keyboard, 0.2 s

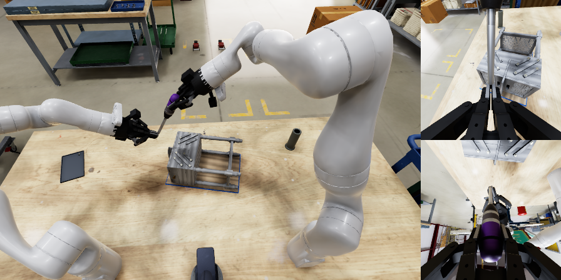R -119 468 548, -77 63 -3, 0 -4 -100, 33. L -228 619 537, 75 61 26, 25 10 -96, 2. Camera 821, 0 77 63, 100 0 0

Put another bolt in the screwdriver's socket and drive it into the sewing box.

R> x11 L> z15
